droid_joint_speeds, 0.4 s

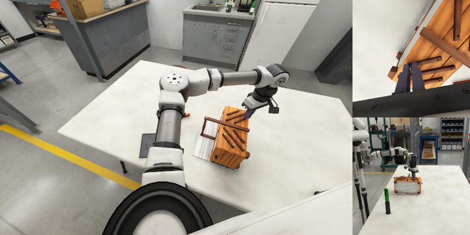R joints 12 97 90 87 86 91 73, 564 -470 179, 4 1 -100, -12 99 0, 6. Torso joints 636. Base. Head -16 49. Camera 245 -21 664, 63 -18 -76, -27 -96 0

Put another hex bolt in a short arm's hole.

[0.13, 0.19, 0.23, 0.25, 0.37, 0.03, -0.36, 0.97, 0.000, 0.000, 0.000, 0.000, 0.00, 0.00]
